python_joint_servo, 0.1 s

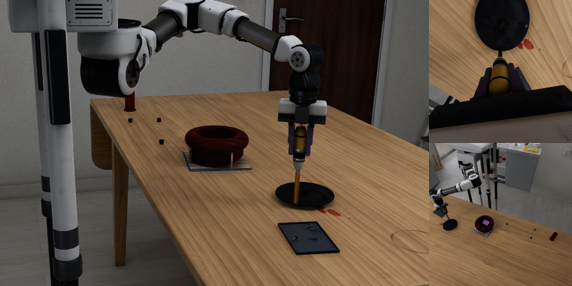R joints -50 109 98 115 76 75 -123, 685 -50 914, 0 0 -100, 88 -48 0, 29. Torso joints 632. Base. Camera 17 -1279 1347, 33 90 -29, 94 -33 3
arm.servo_j([-0.876, 1.897, 1.714, 2.003, 1.325, 1.311, -2.141])
arm.gripper.move(0.029)
torso.move(0.632)
base.move(0.000, 0.000, 0.000)

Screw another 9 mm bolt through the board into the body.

arm.servo_j([-0.872, 1.912, 1.726, 2.000, 1.314, 1.296, -2.300])
arm.gripper.move(0.017)
